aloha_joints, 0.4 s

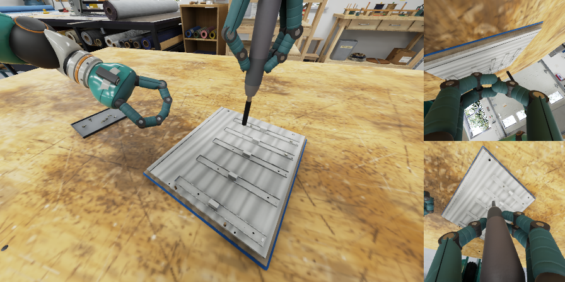R joints 101 28 -79 82 -85 87 -39, 466 18 201, -1 -4 -100, 38 -92 3, 21, tips 0 -18 143, 12 20 145, -12 19 146. L joints 40 73 -55 103 -46 39 -29, 419 182 96, 14 -83 -54, 85 -18 50, 0, tips 0 5 128, 12 -4 130, -12 -2 129. Torso joints 480. Base. Head 15 45. Camera 187 21 277, 68 18 -71, 26 -97 0
[0.699, 1.278, -0.957, 1.793, -0.804, 0.676, -0.503, 0.00, 0.000, 0.005, 0.128, 0.012, -0.004, 0.130, -0.012, -0.002, 0.129, 1.756, 0.496, -1.384, 1.426, -1.487, 1.524, -0.676, 0.16, 0.000, -0.018, 0.143, 0.012, 0.020, 0.145, -0.012, 0.019, 0.146, 0.480, 0.000, 0.000, 0.000, 0.263, 0.786]

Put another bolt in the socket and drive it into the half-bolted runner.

[0.872, 1.423, -1.122, 1.733, -1.006, 0.810, -0.178, 0.03, 0.000, 0.011, 0.129, 0.012, -0.010, 0.131, -0.012, -0.010, 0.130, 1.714, 0.481, -1.411, 1.407, -1.530, 1.480, -0.690, 0.04, 0.000, 0.004, 0.133, 0.012, -0.002, 0.136, -0.012, 0.003, 0.140, 0.480, 0.000, 0.000, 0.000, 0.261, 0.785]
